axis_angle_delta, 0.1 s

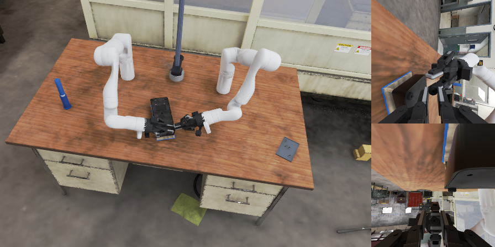R 551 42 884, -24 91 -34, -97 -26 0, 27. L 530 95 898, 24 -91 -34, 9 -33 94, 15. Camera 1488 197 2151, -62 -4 -79, -14 99 5

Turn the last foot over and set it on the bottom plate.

right position: -0.3 0.8 0.5; gripper: 2.5
left gripper: 0.9
